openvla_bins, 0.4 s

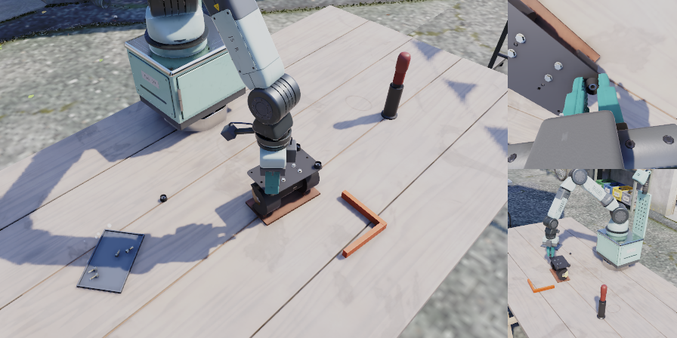R 38 32 934, 1 71 71, -2 71 -71, 16. Camera 814, -1 -71 -71

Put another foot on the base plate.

128 129 129 128 128 128 1
